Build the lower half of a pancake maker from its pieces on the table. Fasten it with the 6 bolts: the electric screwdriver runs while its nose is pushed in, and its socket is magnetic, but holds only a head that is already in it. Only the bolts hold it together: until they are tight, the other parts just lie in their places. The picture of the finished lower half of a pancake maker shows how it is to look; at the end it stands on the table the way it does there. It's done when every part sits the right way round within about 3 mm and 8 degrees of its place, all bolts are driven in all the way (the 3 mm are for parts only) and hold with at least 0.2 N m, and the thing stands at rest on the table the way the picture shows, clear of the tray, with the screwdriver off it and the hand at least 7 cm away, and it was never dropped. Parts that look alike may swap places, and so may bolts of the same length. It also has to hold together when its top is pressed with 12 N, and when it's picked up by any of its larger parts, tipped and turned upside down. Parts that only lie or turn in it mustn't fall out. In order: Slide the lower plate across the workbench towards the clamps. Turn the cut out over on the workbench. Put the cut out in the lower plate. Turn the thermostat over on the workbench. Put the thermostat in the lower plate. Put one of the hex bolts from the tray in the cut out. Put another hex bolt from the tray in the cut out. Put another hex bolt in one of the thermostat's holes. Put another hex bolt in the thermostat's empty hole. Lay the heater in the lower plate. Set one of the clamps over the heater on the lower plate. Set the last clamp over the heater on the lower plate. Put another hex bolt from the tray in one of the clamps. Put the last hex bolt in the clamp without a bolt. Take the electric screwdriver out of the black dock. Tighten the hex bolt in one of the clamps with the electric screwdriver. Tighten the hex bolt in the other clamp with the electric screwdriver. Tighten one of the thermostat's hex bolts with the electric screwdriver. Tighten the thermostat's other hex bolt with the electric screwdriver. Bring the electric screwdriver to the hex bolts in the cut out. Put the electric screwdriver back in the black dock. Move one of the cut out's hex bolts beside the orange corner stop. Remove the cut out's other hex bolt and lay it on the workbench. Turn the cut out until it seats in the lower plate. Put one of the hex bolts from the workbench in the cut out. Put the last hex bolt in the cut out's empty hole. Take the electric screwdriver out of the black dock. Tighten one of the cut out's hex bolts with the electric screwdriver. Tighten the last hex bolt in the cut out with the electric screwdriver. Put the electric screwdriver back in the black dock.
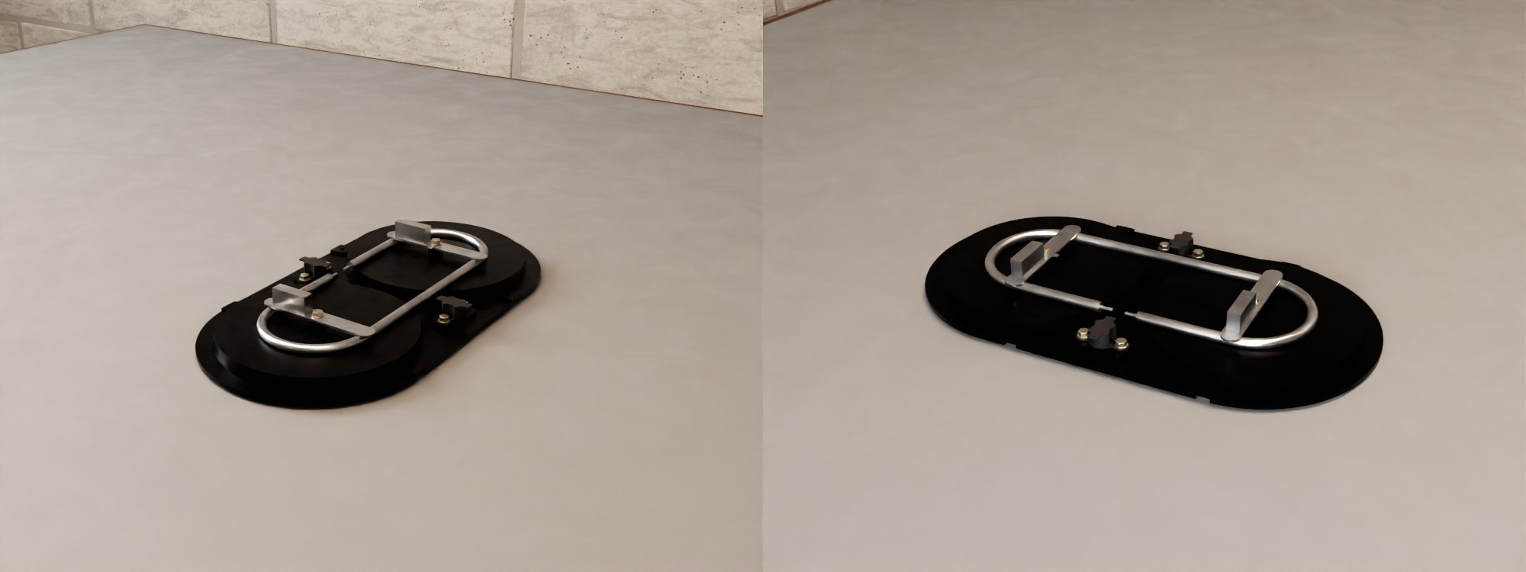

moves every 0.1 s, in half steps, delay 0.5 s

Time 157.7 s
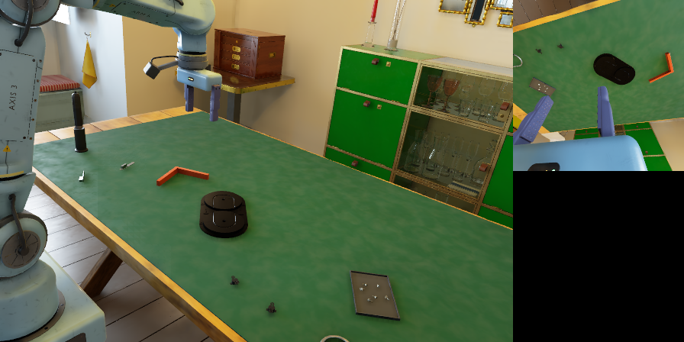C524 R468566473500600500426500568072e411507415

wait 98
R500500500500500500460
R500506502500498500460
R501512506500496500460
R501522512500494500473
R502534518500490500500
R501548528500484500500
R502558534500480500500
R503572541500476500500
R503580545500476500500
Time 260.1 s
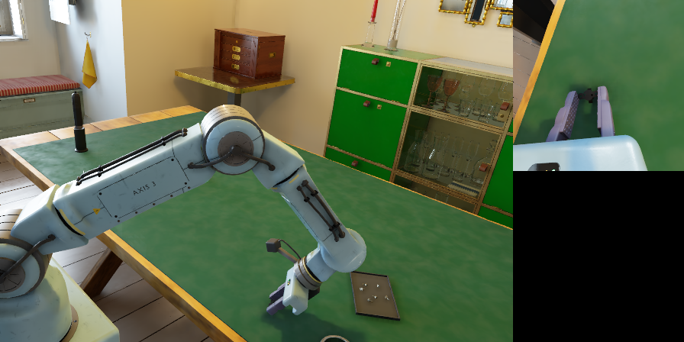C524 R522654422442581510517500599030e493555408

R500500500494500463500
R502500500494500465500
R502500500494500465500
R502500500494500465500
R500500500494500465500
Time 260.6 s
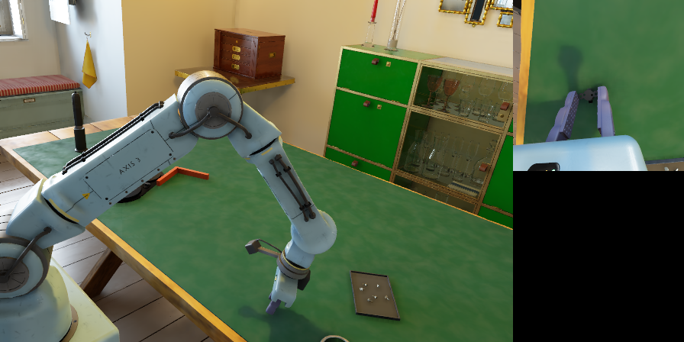C524 R522655422476597504517500599030e481541413

R500500500492500465500
R502500500492500465500
R502500500494500465500
R502500500494500463500
R500498500494500465500
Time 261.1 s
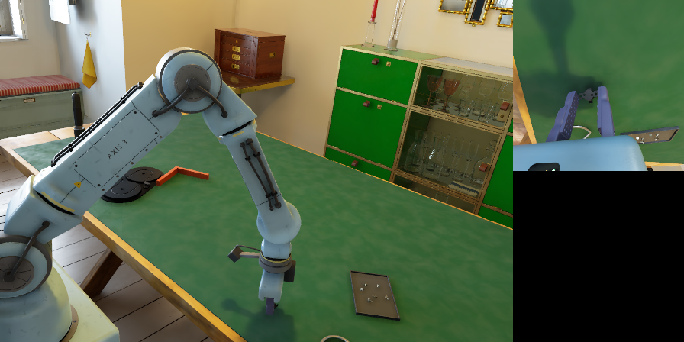C524 R522655422510599499517500599030e473534419

R500498500495500471500
R500500500497500477500
R500504500
R498506502
R498506500500500502500
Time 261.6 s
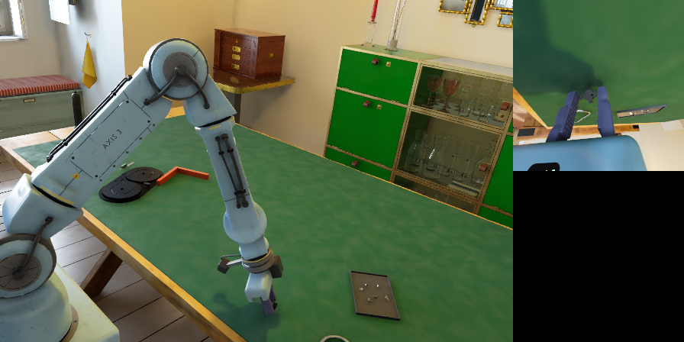C524 R522655422539592493517500599030e467534428

R498506502
R498506502500500504500
hold
R498506502502500502500
hold
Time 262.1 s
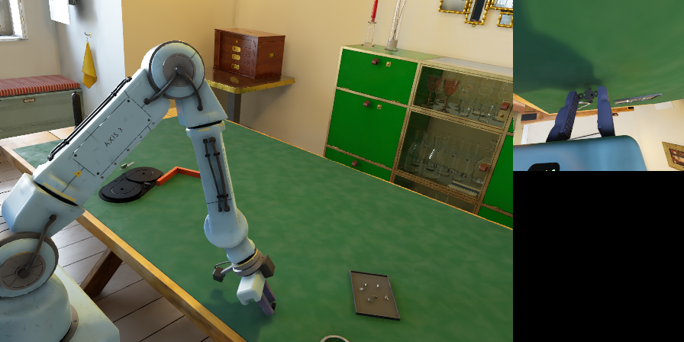C524 R522655422554584491517500599030e465536434

hold
hold
hold
R500504500502500502514
R500504500502500502508
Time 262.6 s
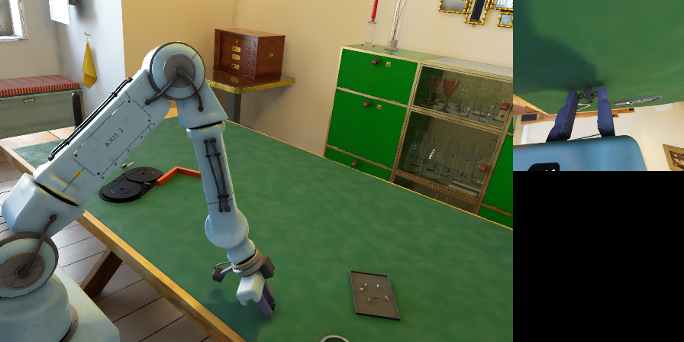C524 R522656422553584491517500599030e466537434

hold
hold
hold
hold
hold
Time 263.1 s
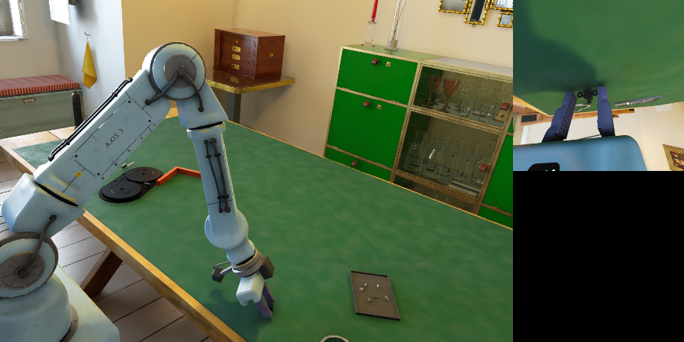C524 R522656422552585491517500599041e466537434

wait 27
R500494500
R500488500
R500484500
R500482500500500504500
R502488498502500514500
R504496496505500525480
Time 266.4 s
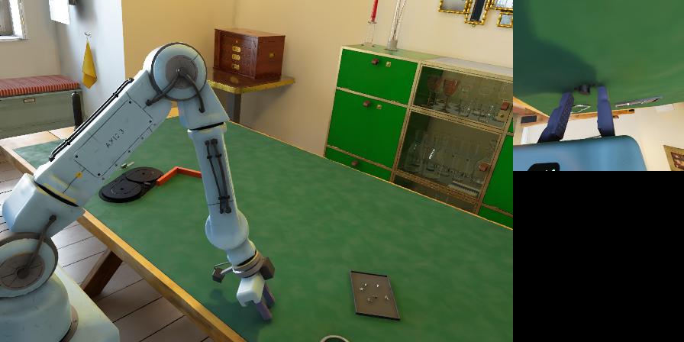C524 R522656422552585491517500599038e466537434

R507500495505500531500
R506502497504500533500
R506502497506500533500
R507502495506500533500
R507502495506498533500
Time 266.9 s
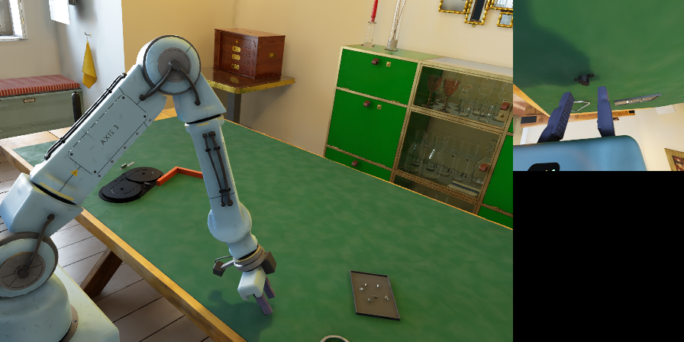C524 R522653422545589492517500599038e465533428

R504504496506498533500
R505502494505500531500
R504502496505500527500
R502502498504500519500
R502500500503500512500
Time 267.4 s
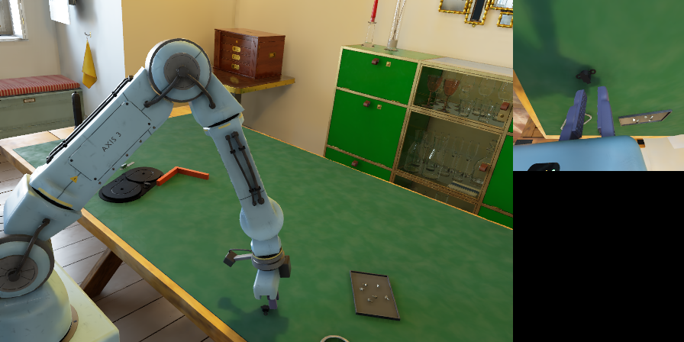C524 R523653421520598496517500599018e471533420

hold
hold
hold
hold
hold
